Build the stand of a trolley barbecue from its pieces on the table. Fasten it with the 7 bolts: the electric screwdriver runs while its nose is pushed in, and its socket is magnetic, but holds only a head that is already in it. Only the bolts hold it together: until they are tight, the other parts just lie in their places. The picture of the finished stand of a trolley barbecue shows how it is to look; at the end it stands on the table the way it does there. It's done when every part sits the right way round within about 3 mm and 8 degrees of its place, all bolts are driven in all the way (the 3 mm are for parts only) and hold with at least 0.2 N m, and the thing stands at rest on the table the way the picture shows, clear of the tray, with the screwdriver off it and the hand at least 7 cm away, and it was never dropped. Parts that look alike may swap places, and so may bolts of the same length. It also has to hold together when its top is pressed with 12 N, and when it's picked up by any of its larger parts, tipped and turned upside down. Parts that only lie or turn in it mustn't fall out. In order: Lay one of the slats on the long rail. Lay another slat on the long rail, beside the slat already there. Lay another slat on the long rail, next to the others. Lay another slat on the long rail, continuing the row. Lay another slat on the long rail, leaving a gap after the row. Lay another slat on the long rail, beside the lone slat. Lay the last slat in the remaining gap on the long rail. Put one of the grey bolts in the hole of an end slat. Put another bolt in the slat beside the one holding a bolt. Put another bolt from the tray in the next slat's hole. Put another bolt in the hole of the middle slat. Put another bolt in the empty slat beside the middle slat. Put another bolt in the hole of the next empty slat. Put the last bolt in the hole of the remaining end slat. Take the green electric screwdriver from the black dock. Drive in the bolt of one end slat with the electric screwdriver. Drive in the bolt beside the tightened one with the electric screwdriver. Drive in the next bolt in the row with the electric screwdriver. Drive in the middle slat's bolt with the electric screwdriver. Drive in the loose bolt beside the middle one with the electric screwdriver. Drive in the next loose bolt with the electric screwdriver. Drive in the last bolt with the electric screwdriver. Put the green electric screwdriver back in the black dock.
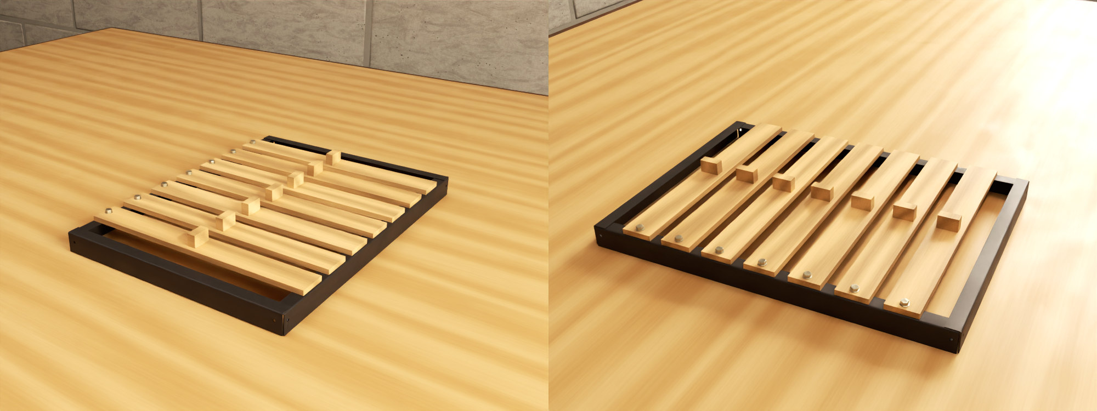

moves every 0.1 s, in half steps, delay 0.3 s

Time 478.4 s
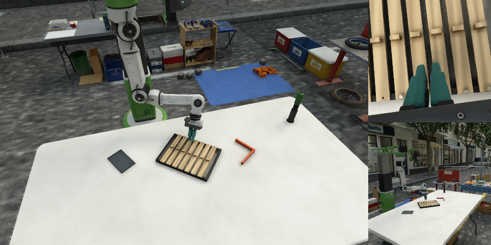C543 R499743472483589458408501538010e431688518

R399504481532492490500
R402502481532492490500e401466485
R400500479530492492500
R399498481530492492500
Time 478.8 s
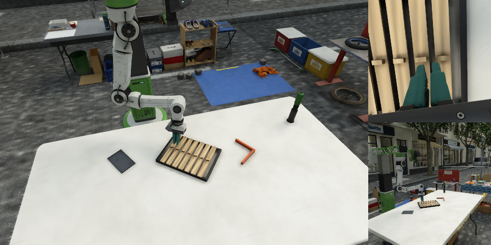C543 R478744468493597479406500533010e405684508

R400498482530494492500
R402498483530494492500
R403498485532492493500
R402500483532492493500e452464486
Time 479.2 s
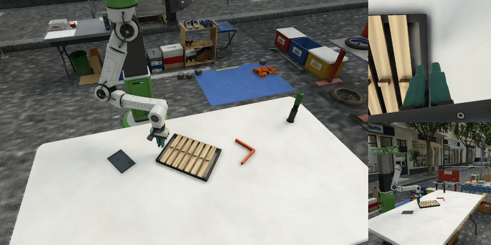C543 R456744464500600501404500528010e385677507

R399500484532492493500
R400498482532492493500
R404496480531492494500
R403496479531494494500
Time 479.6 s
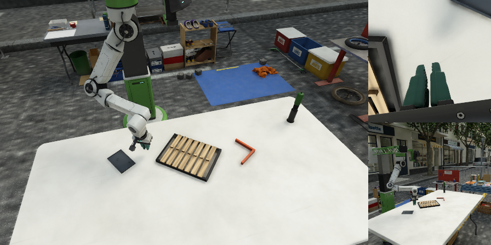C543 R438744461505598521403500523010e374669506

R401496478532494496500
R401502478532492496500
R404512480529492496500
R425524487523494498500
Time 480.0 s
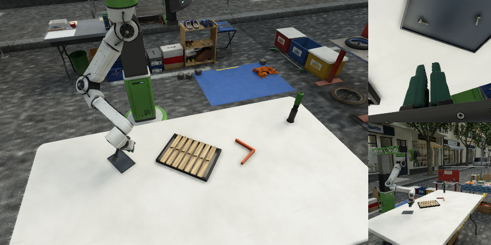C543 R414743457508589545402500517010e368663500

R454532493514496499500
R478532498
R493524499
R500514500
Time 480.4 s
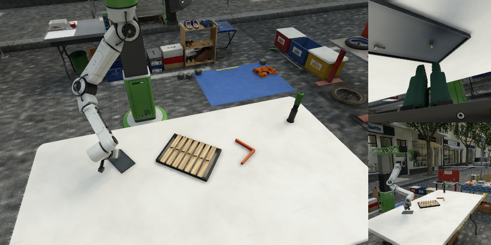C543 R397747453508578562401500512010e368658489

hold
hold
hold
R500500500502500501500
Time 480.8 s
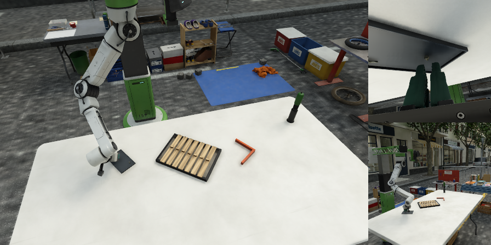C543 R395751453508577563401500512010e371660486

hold
hold
hold
hold
hold
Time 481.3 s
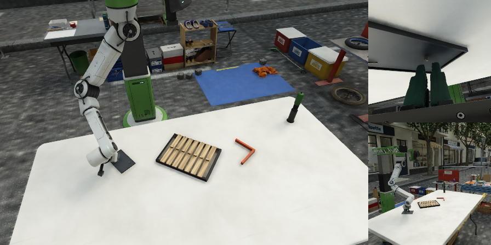C543 R395751453507577564401500512010e371660485

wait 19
R500502500500502500500
R502506501500506500500
R502508501500506500500
R502506501
R502506501
R500506500
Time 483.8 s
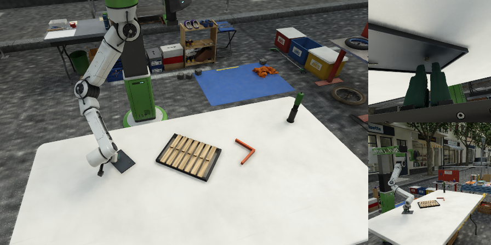C543 R395752453509577564401500514010e372660485

R500504500
R500502500
R500502500
R500502500
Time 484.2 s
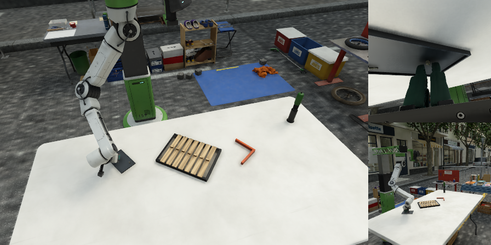C543 R395754453509577563401500515010e373661485

R500502500
R500502500
R500502500
hold
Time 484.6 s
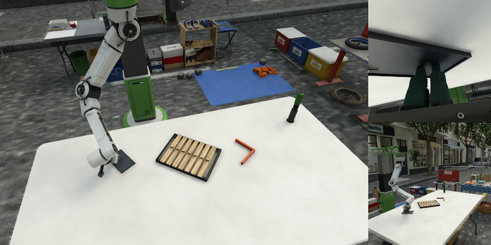C543 R395754453509577563401500515010e373661485

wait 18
R500500500500500500490
hold
hold
hold
hold
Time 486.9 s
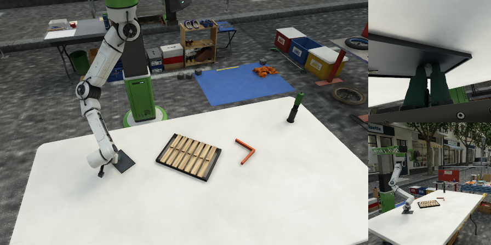C543 R395755453509577564401500515010e373661485

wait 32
R499492502
R500480503
R513464503494502501500
R536452507489502501500
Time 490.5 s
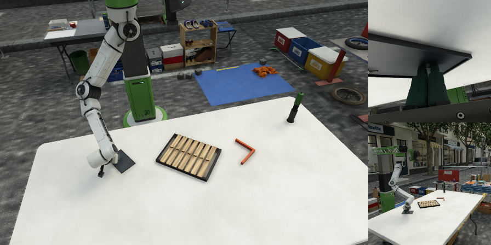C543 R395755453509577563401500515006e373661485

R561456511483504502500
R582468514479506503500
R595480517475506505500
R598488519472506505500
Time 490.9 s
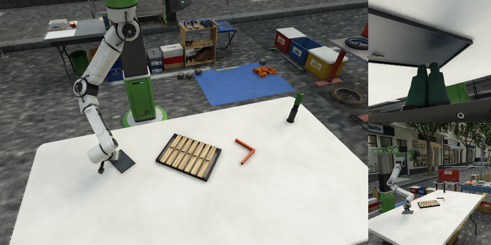C543 R399748454509580560401500516006e369660490

R600494518471506504500
R598498517472506505500
R600500518472506505500
R601502519472508505500
